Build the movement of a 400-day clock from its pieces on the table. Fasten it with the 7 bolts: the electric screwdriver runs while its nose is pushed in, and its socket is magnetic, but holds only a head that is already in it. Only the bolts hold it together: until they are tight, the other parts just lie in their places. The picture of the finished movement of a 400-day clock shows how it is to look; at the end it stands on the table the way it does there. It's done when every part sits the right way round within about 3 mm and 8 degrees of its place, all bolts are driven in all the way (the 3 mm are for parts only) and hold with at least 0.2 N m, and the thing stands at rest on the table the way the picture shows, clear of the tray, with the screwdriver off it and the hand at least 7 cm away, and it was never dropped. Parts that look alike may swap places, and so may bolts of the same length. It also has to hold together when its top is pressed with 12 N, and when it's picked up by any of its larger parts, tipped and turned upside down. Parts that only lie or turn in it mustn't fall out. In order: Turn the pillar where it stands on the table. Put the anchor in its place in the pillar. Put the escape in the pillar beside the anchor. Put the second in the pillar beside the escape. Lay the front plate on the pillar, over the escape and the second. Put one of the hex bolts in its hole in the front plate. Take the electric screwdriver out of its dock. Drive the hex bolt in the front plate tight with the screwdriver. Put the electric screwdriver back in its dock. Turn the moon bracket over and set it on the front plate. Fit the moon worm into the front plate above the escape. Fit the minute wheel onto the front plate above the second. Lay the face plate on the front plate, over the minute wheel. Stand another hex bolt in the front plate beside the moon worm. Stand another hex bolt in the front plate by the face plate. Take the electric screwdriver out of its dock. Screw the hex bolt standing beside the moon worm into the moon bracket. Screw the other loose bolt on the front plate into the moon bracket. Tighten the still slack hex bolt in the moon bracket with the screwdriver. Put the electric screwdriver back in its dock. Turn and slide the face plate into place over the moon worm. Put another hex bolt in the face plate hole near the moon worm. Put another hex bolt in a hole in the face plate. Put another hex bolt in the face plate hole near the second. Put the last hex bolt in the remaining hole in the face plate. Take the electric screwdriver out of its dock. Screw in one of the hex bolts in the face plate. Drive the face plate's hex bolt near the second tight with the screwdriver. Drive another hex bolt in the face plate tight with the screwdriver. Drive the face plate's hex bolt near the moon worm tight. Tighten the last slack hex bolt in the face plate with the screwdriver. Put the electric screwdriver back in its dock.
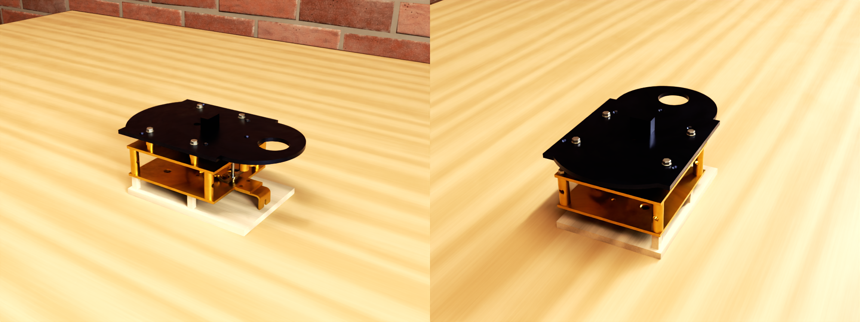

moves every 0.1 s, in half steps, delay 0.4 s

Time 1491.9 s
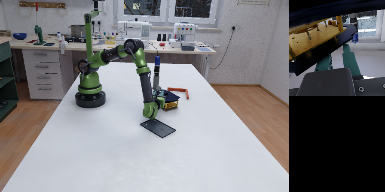C524 R528622539525497597403501525024e491556512

hold
hold
hold
hold
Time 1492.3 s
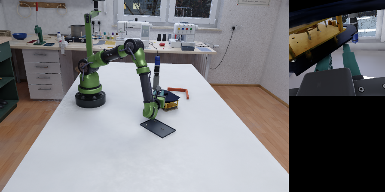C524 R528622539525497597403501525024e491556512

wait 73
R500498500
R500494500
R498488499
R498482499
R497476490497498500500
R495470479494496501500
R493472465483486503500
